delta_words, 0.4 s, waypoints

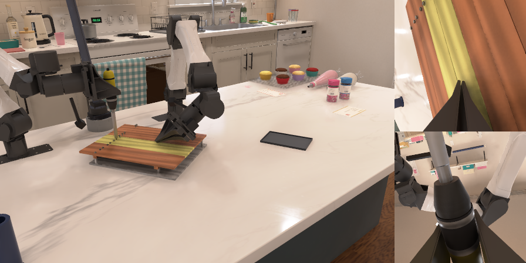R -254 256 985, 89 -2 46, -46 0 89, 32. L -128 395 936, -73 62 -30, 57 79 23, 2. Camera 1209, -1 37 93, 100 3 0

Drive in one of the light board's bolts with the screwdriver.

R left 1 down 2 tipaway 0 close 10 L right 0 tipaway 0
